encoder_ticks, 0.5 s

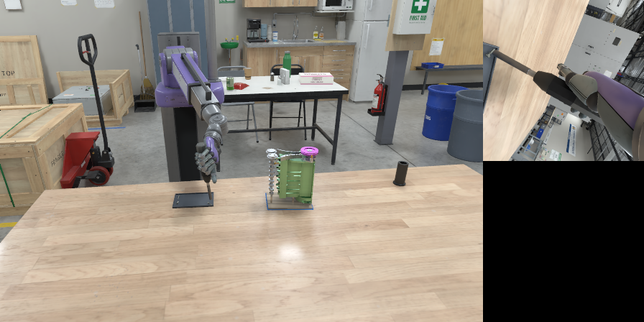R joints -17 74 127 -78 -36 12, 793 67 155, 45 -80 -39, 86 51 -4, 0, tips 65 96 79, 21 46 90, 5 38 85, -11 35 80, -28 42 75. Torso joints 679. Base. Camera 1826 120 659, -90 10 -42, 11 99 -1
1860,2891,127,1157,1639,2190,0,65,96,79,21,46,90,5,38,85,-11,35,80,-28,42,75,679,0,0,2048

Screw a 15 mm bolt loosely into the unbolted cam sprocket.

1849,2922,144,1323,1479,2239,0,64,96,79,21,44,85,5,37,79,-11,34,75,-28,42,74,679,0,0,2048
